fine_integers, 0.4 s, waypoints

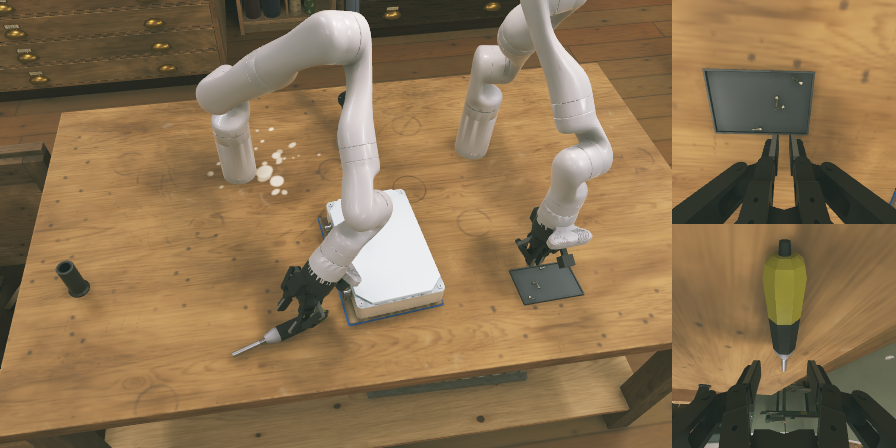R 564 -230 77, 18 -54 -82, 94 34 -1, 52. L 496 340 76, 0 0 -100, 7 -100 0, 12. Camera 1148 -214 1131, -61 8 -79, 14 99 0
56416,-23033,7689,14965,21377,-4852,5240,49619,33952,7648,31381,1092,48,1202

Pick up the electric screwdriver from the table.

56418,-23050,7782,14996,21401,-4807,5240,50439,35450,6248,31327,-489,2,1259
